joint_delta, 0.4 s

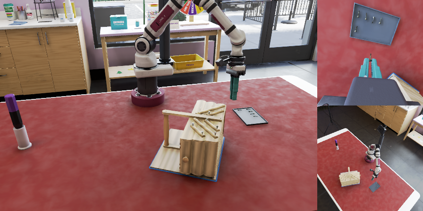R joints -57 35 101 -27 50 -42, 262 336 99, 17 -5 -98, 98 12 16, 6. Camera 1202 -152 570, -88 15 -45, 18 98 -2

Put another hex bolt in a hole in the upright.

R518440551277623482494
